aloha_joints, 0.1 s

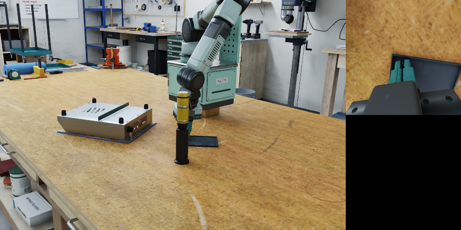R joints -72 65 -34 110 53 36 117, 293 232 780, -9 -19 -98, -91 42 0, 6. Camera 1094 1133 1217, -61 -74 -29, -78 63 1
[-1.248, 1.132, -0.598, 1.912, 0.924, 0.626, 2.039, 0.07]

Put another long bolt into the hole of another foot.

[-1.248, 1.132, -0.598, 1.912, 0.924, 0.627, 2.039, 0.00]
